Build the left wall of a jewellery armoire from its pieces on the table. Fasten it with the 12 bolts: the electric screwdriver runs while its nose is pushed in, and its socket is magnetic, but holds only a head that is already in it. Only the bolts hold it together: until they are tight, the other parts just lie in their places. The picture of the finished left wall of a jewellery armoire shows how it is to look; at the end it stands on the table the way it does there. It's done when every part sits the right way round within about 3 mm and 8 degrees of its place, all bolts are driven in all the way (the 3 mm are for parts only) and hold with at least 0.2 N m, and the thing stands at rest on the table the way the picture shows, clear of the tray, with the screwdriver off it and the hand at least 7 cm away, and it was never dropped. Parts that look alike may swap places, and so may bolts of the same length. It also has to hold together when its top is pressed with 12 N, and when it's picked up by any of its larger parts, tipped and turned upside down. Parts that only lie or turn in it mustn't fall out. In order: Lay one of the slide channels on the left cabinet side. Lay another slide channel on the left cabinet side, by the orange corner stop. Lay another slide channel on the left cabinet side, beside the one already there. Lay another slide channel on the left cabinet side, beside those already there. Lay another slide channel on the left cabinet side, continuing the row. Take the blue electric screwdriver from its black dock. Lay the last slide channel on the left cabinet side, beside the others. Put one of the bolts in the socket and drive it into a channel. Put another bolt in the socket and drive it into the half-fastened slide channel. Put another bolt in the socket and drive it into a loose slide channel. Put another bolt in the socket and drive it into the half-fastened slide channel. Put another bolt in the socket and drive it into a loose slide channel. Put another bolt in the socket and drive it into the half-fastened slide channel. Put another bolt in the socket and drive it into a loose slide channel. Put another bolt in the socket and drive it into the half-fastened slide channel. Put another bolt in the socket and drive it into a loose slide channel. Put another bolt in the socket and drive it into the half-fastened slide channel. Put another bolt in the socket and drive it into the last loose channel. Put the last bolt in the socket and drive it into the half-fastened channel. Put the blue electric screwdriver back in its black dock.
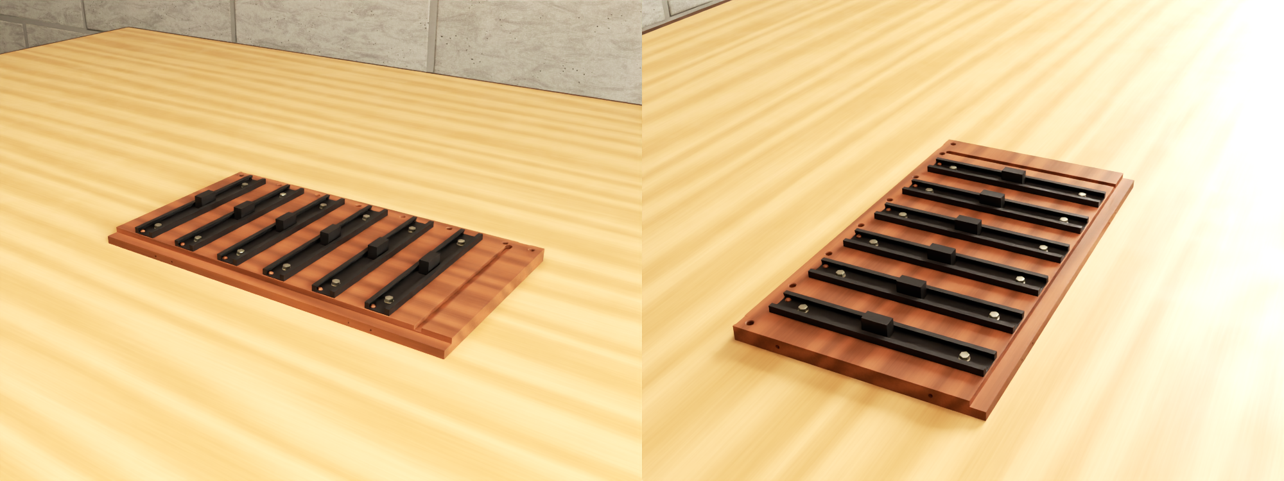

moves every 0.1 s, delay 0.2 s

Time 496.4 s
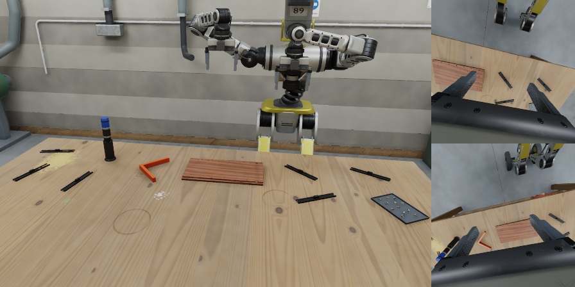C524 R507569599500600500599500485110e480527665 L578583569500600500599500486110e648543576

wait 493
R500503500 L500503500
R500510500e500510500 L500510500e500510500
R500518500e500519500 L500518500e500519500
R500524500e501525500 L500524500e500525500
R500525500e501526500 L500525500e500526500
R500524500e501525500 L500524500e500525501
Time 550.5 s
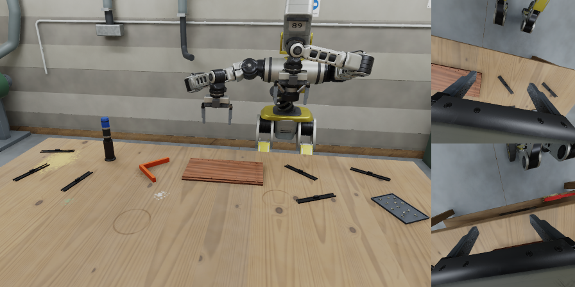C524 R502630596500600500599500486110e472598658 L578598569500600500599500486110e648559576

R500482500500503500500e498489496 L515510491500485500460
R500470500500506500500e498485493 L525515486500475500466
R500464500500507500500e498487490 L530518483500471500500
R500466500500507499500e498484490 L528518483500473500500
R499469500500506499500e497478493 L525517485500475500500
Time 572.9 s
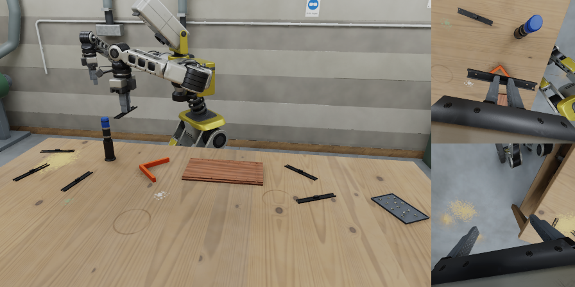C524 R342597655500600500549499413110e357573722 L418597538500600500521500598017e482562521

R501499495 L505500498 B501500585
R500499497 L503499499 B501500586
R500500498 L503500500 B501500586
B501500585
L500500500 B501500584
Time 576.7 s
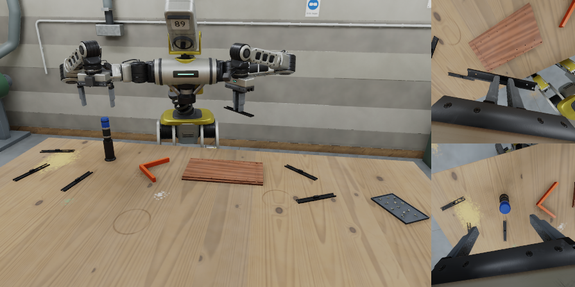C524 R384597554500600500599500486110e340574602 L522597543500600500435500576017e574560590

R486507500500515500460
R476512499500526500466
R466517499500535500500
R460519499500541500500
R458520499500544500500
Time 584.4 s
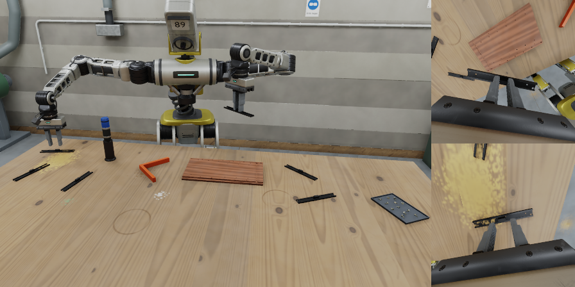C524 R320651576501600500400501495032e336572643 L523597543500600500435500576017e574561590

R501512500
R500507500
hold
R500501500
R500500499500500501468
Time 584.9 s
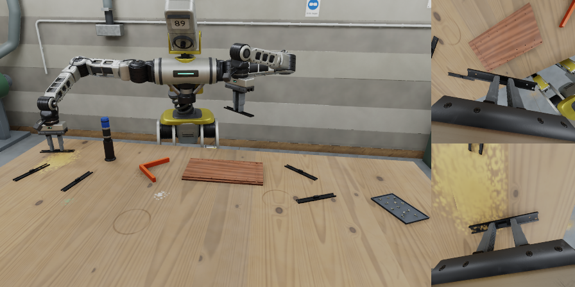C524 R321656576501600500400501495032e336574641 L523597543500600500435500576017e574560590

hold
R500500500
hold
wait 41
R500497500
R500493500
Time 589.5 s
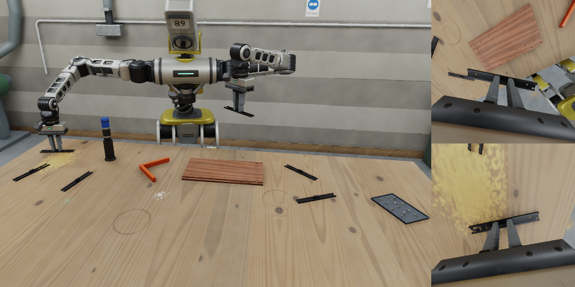C524 R321656576500600500400500495017e336574641 L523597543500600500435500576017e574560590

R503487500
R508480500500499500500
R518475500500498499500
R529474501500498499500
R537474501500497500500e503499512
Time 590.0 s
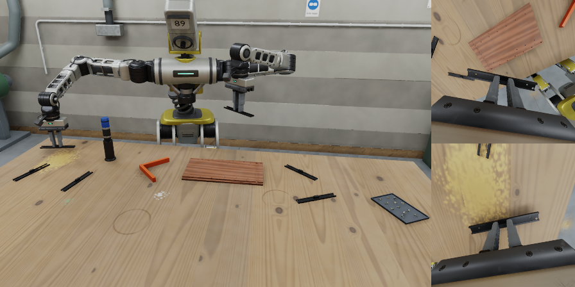C524 R323650576500600500400500494017e336573643 L522597543500600500435500576017e574560590

R543475501500497500500
R545475502500497500500
R546475502500496499500
R546476502501495499500e499503498
R546476501501495499500
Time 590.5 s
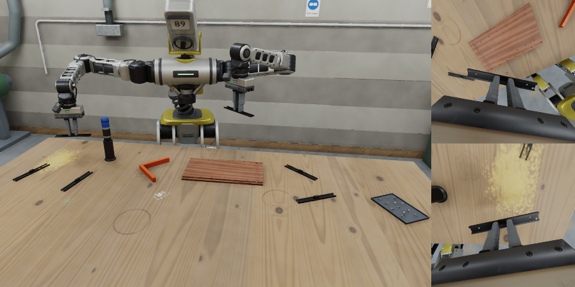C524 R344636577500600500401499489017e337572648 L522597543500600500435500576017e574560590

R545475501500495500500
R546474500500494500500
R546475500500493499500
R546475500501492499500
R546475501501492499500
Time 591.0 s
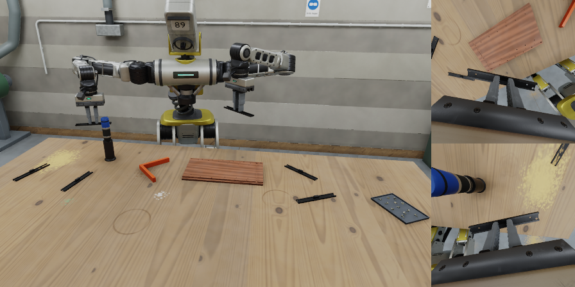C524 R369622578499600499402499479017e336573644 L523597543500600500435500576017e574561590

R546475501500493499500
R546476500500492499500
R545477500501491500500e508499438
R543484495501491500500
R540494489500490499500e518496443
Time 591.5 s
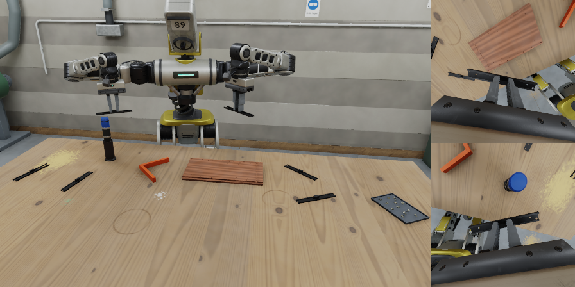C524 R393609579500600500406500465017e335576621 L522597543500600500435500576017e574561590

R535508481500489499500 Le500503500
R531519475500489499500e520506459
R528527470500489500500
R527528467499488500500
R527530467499487499500
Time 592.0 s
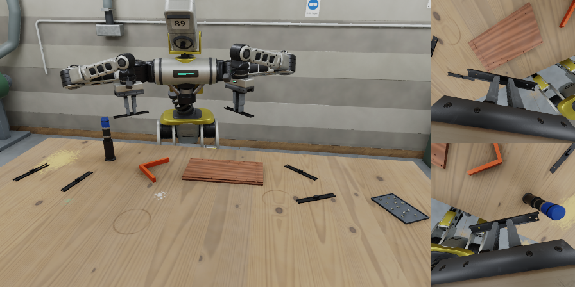C524 R412612570500600501415500448017e345577592 L523597543500600500435500576017e574561590

R528529466499487499500
R530527469499486500500
R533524471499486500500e530510472
R538521475500485499500
R541517479500485499500
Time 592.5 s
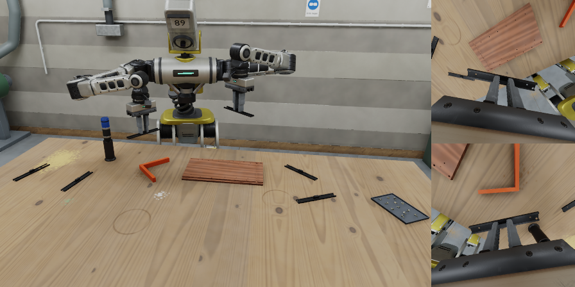C524 R428627553500600501430500429017e358584575 L522597543500600500435500576017e574560590

R544514482499484500500
R546514482499483500500
R547514482499483499500
R547514482499483499500
R547514482499482499500
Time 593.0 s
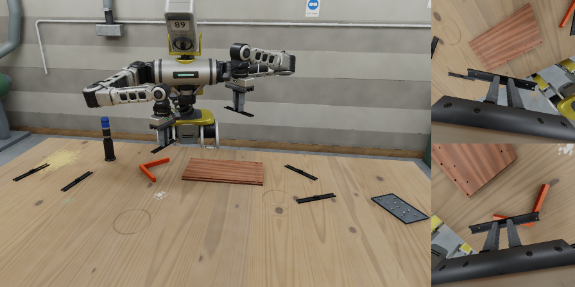C524 R451635543500600501453501412017e379589562 L523597543500600500435500576017e574561590

R546515482500482500500
R540516484500485500500
R533515486499488499500
R521513490499492499500
R510510495500495499500
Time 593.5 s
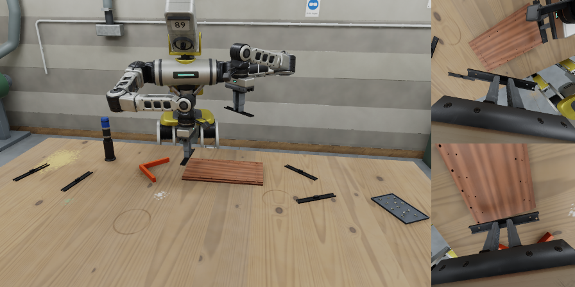C524 R474643535499600501481501402017e404591556 L523597543500600500435500576017e574561590

R504506498
hold
hold
hold
hold
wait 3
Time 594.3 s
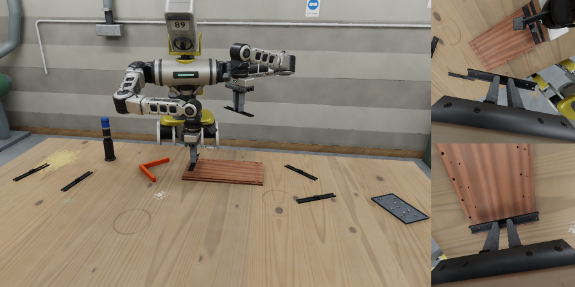C524 R479647533500600501488501401017e410593556 L523597543500600500435500576017e574561590

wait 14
R499504501
R498508501500500501500
R498511502
R499512502500501501500
R500509501
R500505500
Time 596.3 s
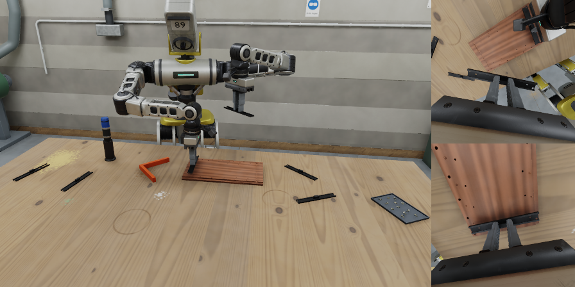C524 R478650534499600501487501401017e410594556 L523597543500600500435500576017e574561590

R500503500
hold
R500502500
R500501499
hold
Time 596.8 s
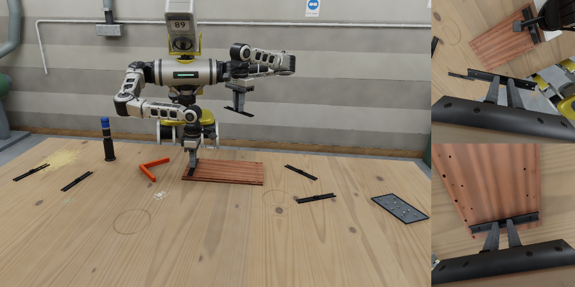C524 R478653534499600501487501401017e410595557 L522597543500600500435500576017e574561590

R501500500
R501501502
R499501503
R498500501
R498500499
R499501498
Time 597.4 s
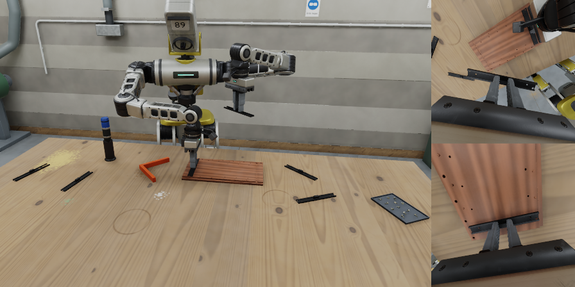C524 R478653534499600500487500401017e410596557 L523597543500600500435500576017e574561590

R500501498
R501502499
R500502500
hold
hold
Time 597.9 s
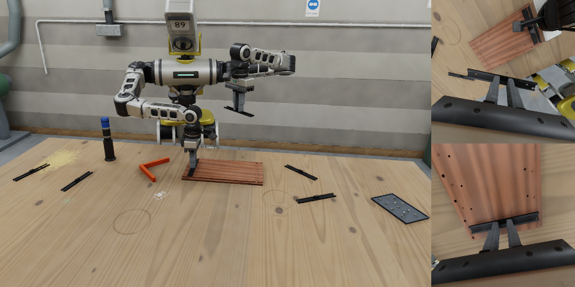C524 R478653534499600501487500401017e410595557 L522597543500600500435500576017e574561590

R499502500
hold
hold
hold
hold
hold
hold
hold
hold
hold
hold
hold
hold
hold
hold
hold
hold
hold
hold
hold
hold
hold
hold
hold
hold
hold
hold
hold
hold
hold
hold
hold
hold
hold
hold
hold
hold
hold
hold
hold
hold
hold
hold
R499501500
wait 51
R499501500500500501514
R499501500500500501513
hold
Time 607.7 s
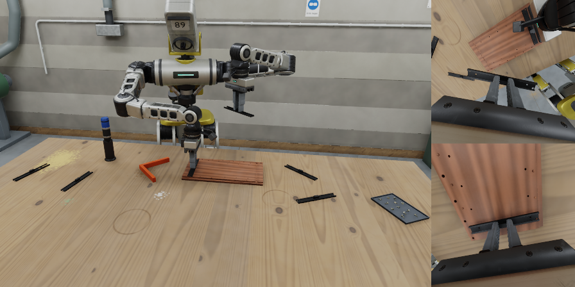C524 R478654534499600501487501401017e410596557 L523597543500600500435500576017e574561590

hold
R500499500
R500495500
R497489500500500500506
R492483498
R481483496500501499500
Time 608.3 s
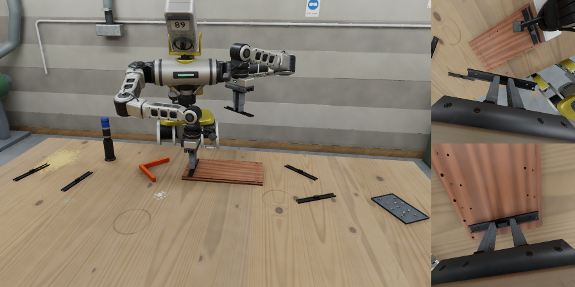C524 R478653534499600501487500401030e410595557 L522597543500600500435500576017e574561590

R469488494500502499500
R458494492500502500500
R452498490500502500500
R449500489500503500500
R448501488500503500500
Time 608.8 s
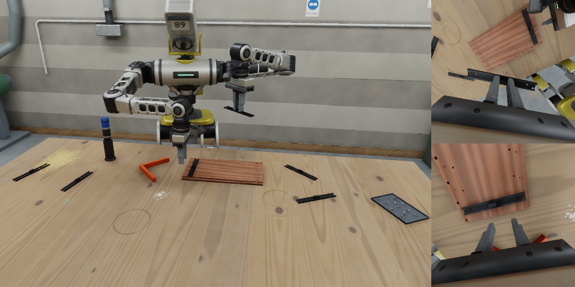C524 R465646531499600500485500401036e398592557 L522597543500600500435500576017e574561590

R448500488500503500500
R448500489501503500500
R448499489501503500500
R449499489500502500500
R449499490500502500500
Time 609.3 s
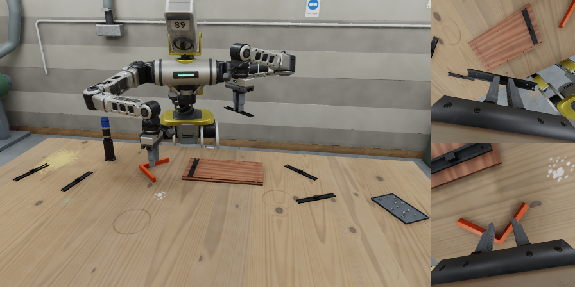C524 R438646525500600500479500402036e377591563 L523597543500600500435500576017e574561590

R448500490500503501500
R447501489500503501500
R447501488500503500500
R447500489500503500500
R447500489500503500500
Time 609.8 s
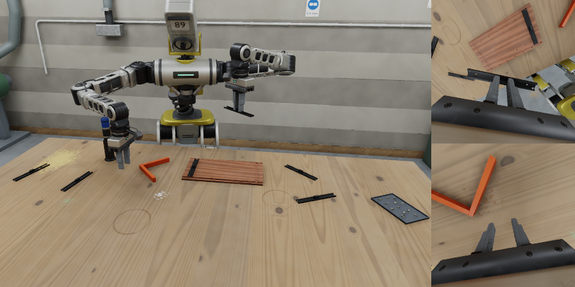C524 R410646519500600500475500403036e362589572 L523597543500600500435500576017e574561590

R448500489500503500500
R449500489500503500500
R454501490e494495506
R461504491499502500500
R473506493
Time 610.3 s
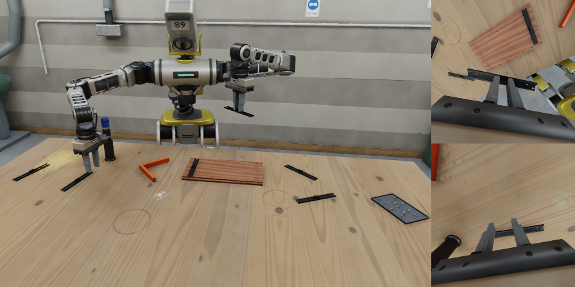C524 R382646512500600501470501405036e355588579 L522597543500600500435500576017e574561590

R485507497500501501500
R494505499
hold
hold
hold
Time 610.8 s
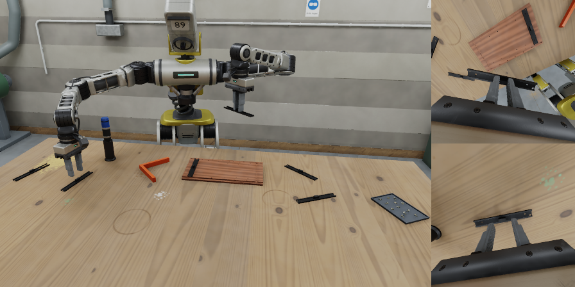C524 R370649510500600500468500405036e354587580 L523597543500600500435500576017e574561590

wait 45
R500501500500500500496
R500506501500501500500
R500512502
R500515502500501500500
R499515501
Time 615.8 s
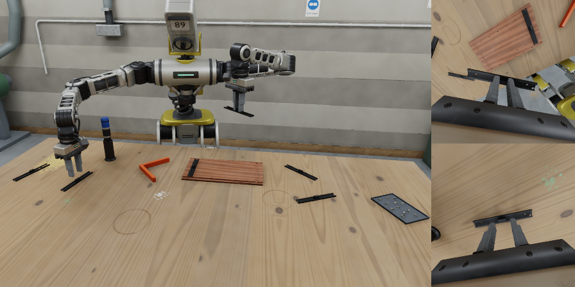C524 R370650510500600500467500406032e354588580 L523597543500600500435500576017e574561590

R500511500
R500506500
R500503500
hold
hold
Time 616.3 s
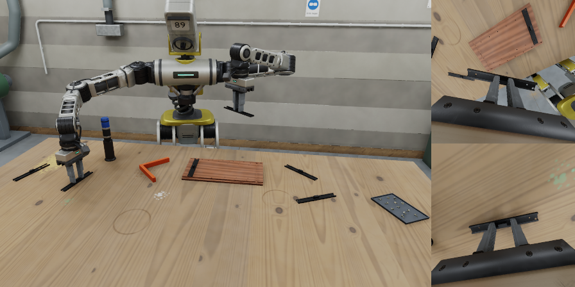C524 R369656510500600500466500406032e354590580 L523597543500600500435500576017e574561590

R500500500500500500468
hold
hold
R500500500
hold
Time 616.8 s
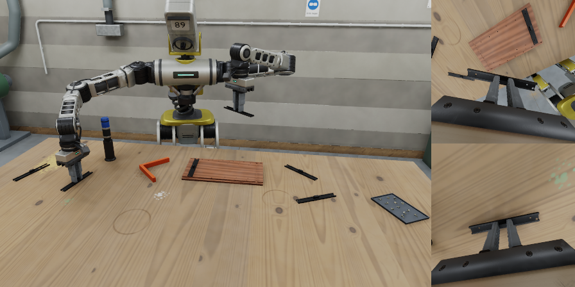C524 R369656510500600500466500406017e354590580 L523597543500600500435500576017e574561590

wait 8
R500497500
R501492500
R505486501
R511483502
R523484504500499500500
R535488506500498500500
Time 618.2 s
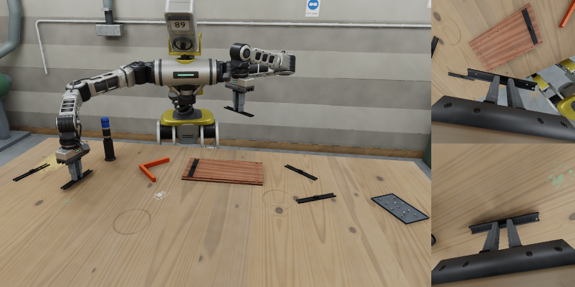C524 R370653510500600500466500406017e354589580 L522597543500600500435500576017e574561590

R545493507500497500500
R550496508
R553498509500497499500
R553499509500497499500
R553499509501497500500
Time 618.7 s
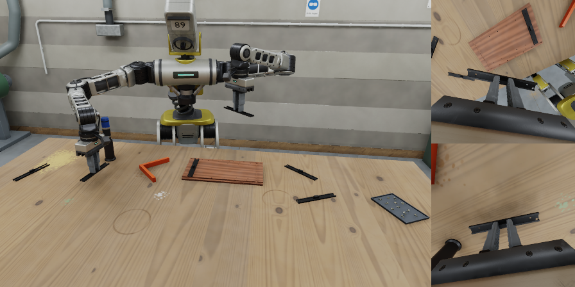C524 R389648514500600500469500405017e356588578 L523597543500600500435500576017e574561590

R552499509501497500500
R552498509500497500500
R552497509500498499500
R553497509500497499500
R552497509500497500500e531499482
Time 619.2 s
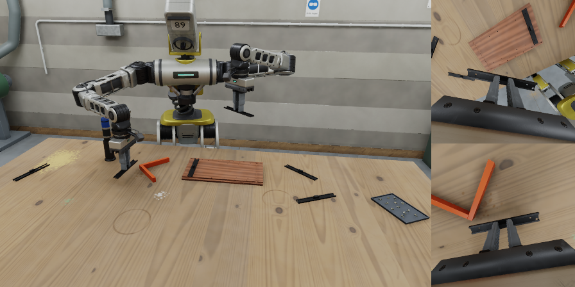C524 R417647519500600500474500403017e366590570 L522597543500600500435500576017e574561590

R552498509500497500500
R552498509500498500500
R552499510500498500500
R553498510499497499500
R552497509499497499500
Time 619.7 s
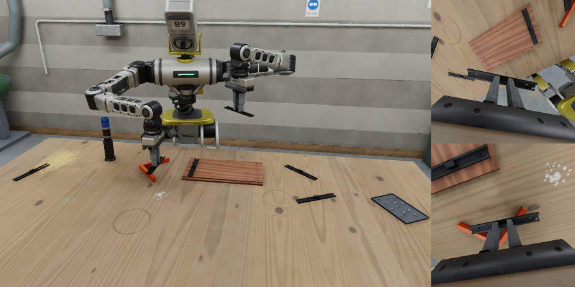C524 R445646524500600501479501402017e383591561 L522597543500600500435500576017e574561590

R552496509500497500500
R552497509500497500500
R551498509500497500500
R544500508
R536503506500498499500
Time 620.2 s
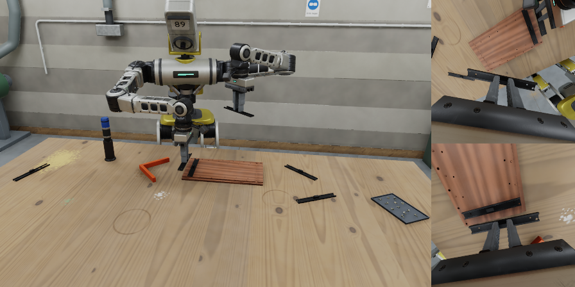C524 R473645529500600500484500401017e406591556 L523597543500600500435500576017e574561590

R523506504
R511507502
R504504500
hold
R500500500
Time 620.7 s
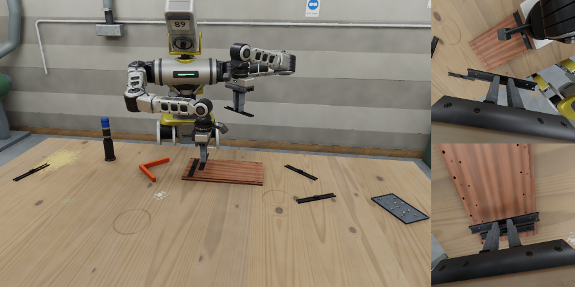C524 R489646532500600501487501401017e421591557 L523597543500600500435500576017e574561590

hold
hold
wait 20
R500502500
R499507500500500501500
R499511500
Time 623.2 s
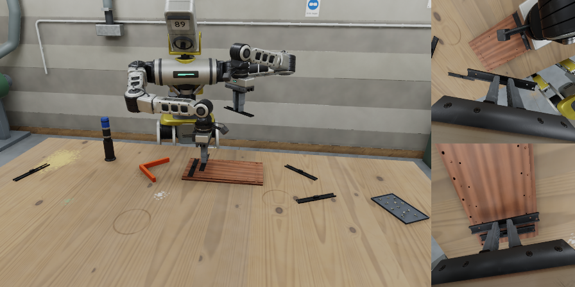C524 R490647532501600500487501401017e421591557 L523597543500600500435500576017e574561590

R499512501
R499510501
R499507500
R500504499
R500503500
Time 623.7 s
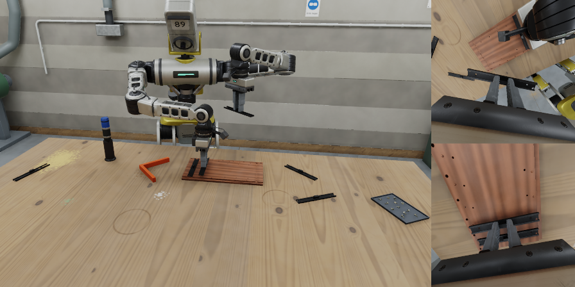C524 R489652532500600500487500401017e422594557 L522597543500600500435500576017e574561590

R500502500
R500501499
hold
R501501500
R501501501
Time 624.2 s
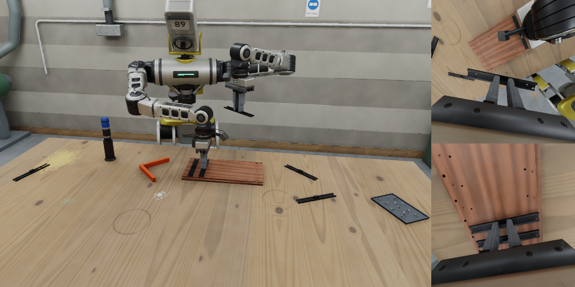C524 R489653532500600501487500401017e422594558 L523597543500600500435500576017e574561590

R500501502
R498500502
R497500500
R498500499
R500501498501500501500
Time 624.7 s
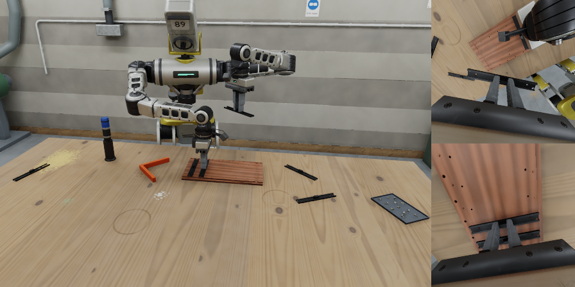C524 R489654532500600500487500401017e422594558 L523597543500600500435500576017e574561590

R501501498
R500501499
R500502500
hold
hold
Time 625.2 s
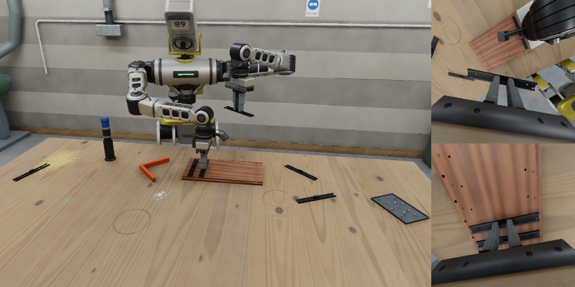C524 R489654532499600501487501401017e422594558 L522597543500600500435500576017e574561590

hold
hold
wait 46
R500501500500500500514
R500501500500500500513
hold
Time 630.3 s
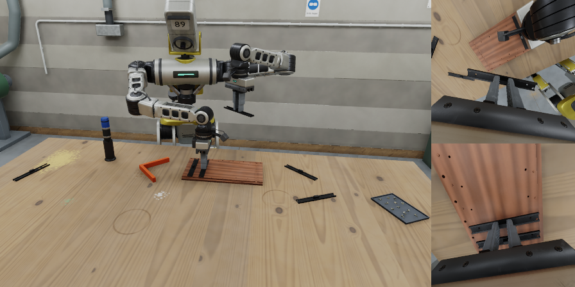C524 R489654532499600501487501401017e422595558 L522597543500600500435500576017e574561590

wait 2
R499499499
R499495499500500500506
R497489500500502500500
R492484501500505500500
R480485500500511500500
